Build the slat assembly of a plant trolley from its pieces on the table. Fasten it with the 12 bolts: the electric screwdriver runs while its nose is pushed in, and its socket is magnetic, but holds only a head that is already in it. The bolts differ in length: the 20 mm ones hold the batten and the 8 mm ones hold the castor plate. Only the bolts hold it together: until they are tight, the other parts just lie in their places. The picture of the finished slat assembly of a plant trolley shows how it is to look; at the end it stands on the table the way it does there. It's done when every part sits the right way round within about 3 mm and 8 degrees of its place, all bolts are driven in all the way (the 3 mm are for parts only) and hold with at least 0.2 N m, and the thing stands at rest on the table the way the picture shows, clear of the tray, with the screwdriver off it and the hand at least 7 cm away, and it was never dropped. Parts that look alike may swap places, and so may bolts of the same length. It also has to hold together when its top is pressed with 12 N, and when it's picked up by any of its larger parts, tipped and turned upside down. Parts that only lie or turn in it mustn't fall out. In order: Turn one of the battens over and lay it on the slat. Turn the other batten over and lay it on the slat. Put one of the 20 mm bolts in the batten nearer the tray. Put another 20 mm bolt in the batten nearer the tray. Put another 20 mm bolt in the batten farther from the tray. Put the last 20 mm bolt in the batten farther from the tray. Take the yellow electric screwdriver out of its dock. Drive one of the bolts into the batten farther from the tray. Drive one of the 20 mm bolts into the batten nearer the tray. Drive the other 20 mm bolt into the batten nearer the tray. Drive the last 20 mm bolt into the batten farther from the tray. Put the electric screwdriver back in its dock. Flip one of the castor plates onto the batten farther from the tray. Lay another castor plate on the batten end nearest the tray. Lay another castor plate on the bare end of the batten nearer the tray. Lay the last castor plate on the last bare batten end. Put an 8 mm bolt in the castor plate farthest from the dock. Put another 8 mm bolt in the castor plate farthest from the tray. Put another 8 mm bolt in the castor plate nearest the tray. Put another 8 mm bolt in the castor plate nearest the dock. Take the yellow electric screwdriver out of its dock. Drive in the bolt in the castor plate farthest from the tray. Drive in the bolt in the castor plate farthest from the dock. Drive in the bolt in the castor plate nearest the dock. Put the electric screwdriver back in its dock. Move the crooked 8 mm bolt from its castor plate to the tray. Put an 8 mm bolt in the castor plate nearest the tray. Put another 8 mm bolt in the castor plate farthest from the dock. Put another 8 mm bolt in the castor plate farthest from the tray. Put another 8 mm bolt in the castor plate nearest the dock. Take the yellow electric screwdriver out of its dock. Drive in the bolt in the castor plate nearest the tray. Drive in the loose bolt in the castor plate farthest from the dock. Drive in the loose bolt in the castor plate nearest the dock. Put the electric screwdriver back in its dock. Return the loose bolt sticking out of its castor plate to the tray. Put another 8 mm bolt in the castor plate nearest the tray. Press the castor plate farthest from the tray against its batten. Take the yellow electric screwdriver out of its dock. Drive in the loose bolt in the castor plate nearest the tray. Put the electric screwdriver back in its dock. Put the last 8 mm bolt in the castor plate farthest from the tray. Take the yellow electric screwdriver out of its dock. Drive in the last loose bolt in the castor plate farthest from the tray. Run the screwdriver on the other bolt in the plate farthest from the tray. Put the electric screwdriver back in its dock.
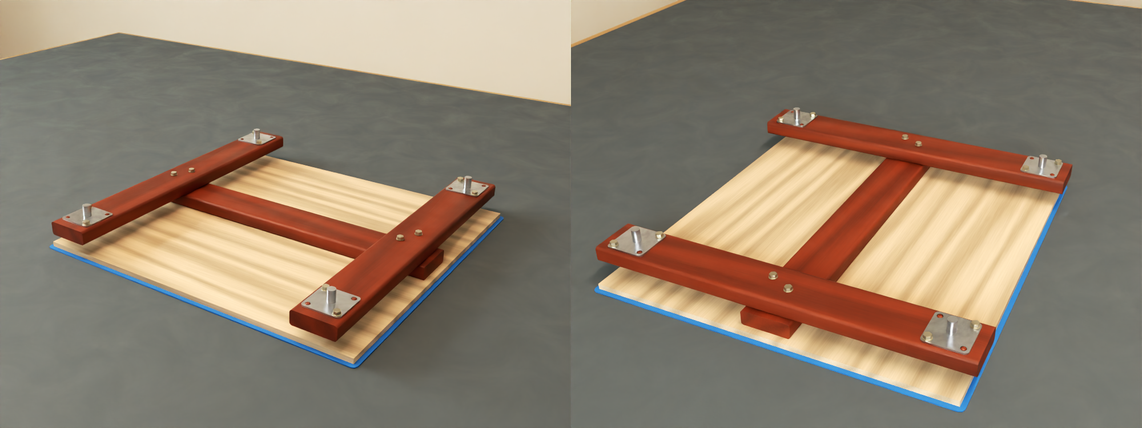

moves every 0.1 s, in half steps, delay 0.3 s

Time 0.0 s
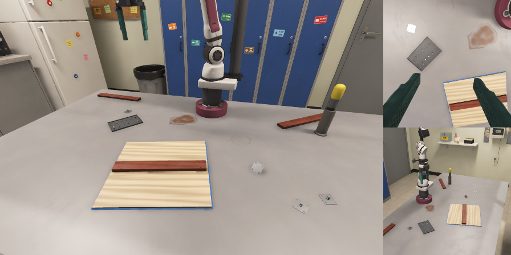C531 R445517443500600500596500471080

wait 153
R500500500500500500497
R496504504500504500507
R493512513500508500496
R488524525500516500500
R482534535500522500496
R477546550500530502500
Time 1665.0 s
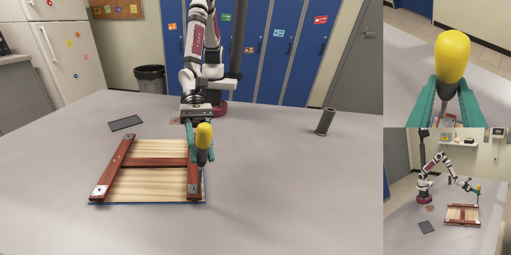C531 R505569326511550414401494484029

R502502500500500498500
R502502500500500498500
R502502500500500500500
hold
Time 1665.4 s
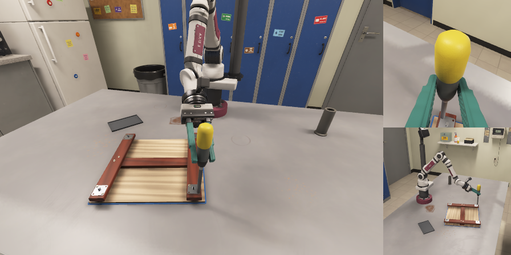C531 R506569326510551414402493484029

R502504500
hold
R502502500500500500500
hold
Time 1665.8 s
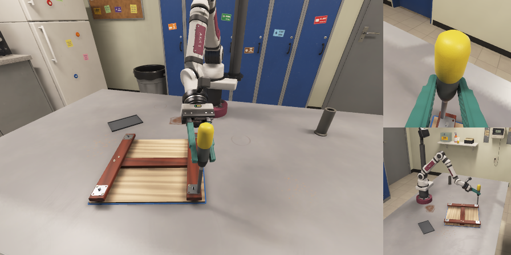C531 R506569326510551414402492484029

R502502500
R504502500500500500500
hold
R502502502500498500500
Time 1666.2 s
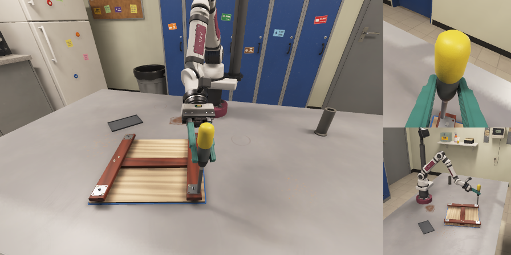C531 R506569326509551414402492484029

R502502502
R504502500500500500500
hold
hold
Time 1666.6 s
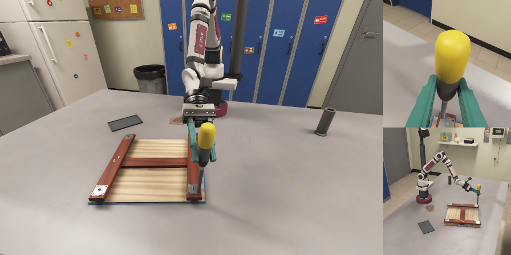C531 R506569326509550414402491484029

R502502500
R504502500500500500500
hold
R504502500
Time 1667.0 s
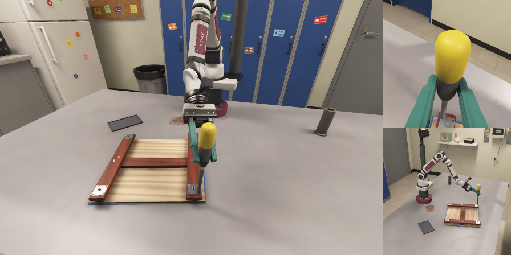C531 R507569326509551414402490484029

hold
R502504500500500498500
hold
hold
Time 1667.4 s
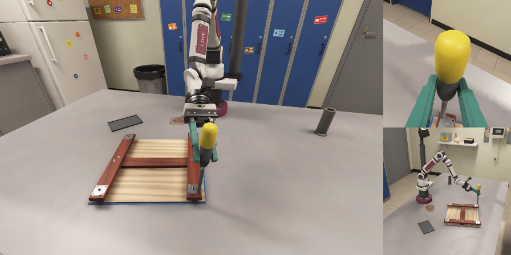C531 R507569326508551414402489484029

R504502500500500500500
hold
hold
hold
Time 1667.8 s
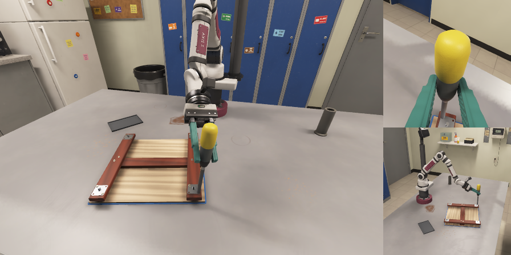C531 R507569326508551414402488484029

hold
R502504500502500500500
hold
hold
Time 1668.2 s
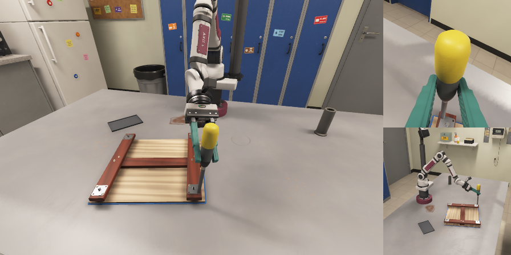C531 R507569326507551414402487484029

R502502500500500500500
hold
R502502500
hold
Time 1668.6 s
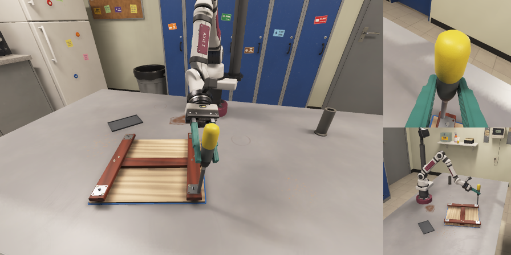C531 R508569326507551414402487484029

R502502500500500500500
R502502498
R502502498500500500500
hold
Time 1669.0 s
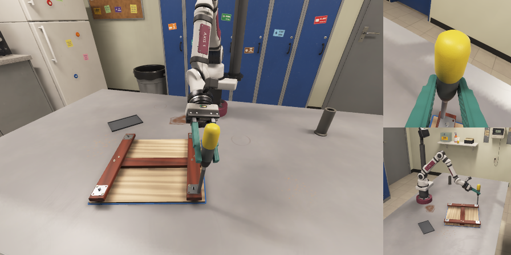C531 R508569326506551414402486484029

R502502500500500500500
hold
R502502500
R502502500500500500500
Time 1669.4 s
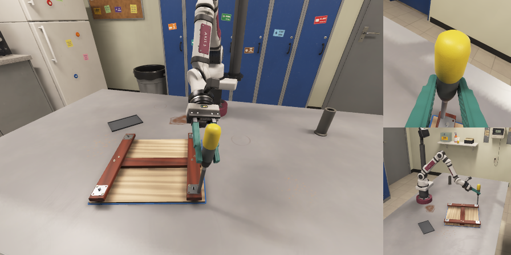C531 R508569326506551414402485484029

hold
R502502498
hold
hold
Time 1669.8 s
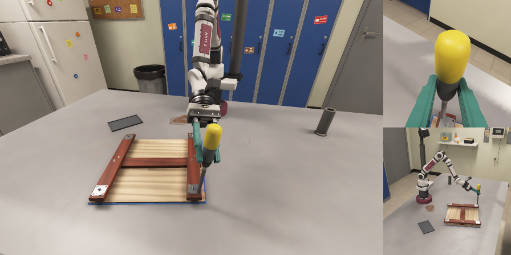C531 R508570326505551414403484484029

R502502500500500500500
hold
R502504498
hold
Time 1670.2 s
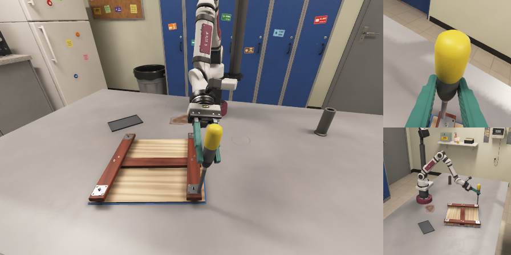C531 R509570326505552415403484484029

hold
hold
hold
hold
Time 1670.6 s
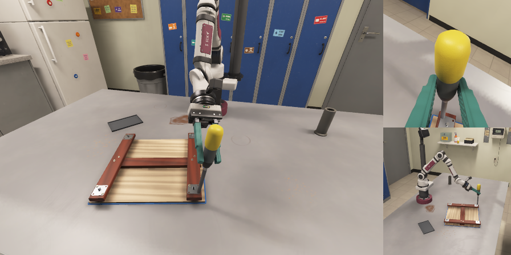C531 R509570326504552415403483484029

hold
hold
hold
hold
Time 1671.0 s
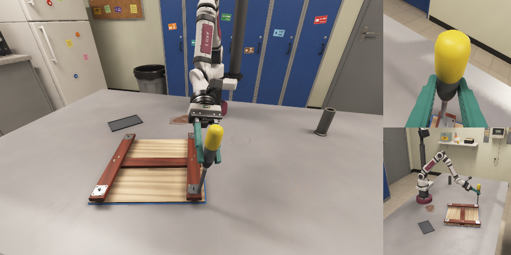C531 R509570326504552415403483484029

hold
hold
hold
hold
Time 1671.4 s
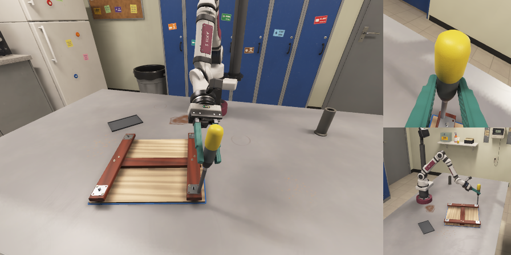C531 R509570326504552415403483484029

hold
hold
hold
hold
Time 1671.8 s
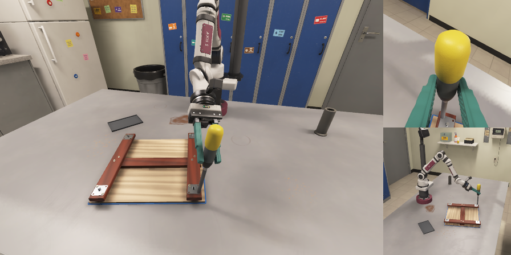C531 R509570326504552415403483484029

hold
hold
hold
hold
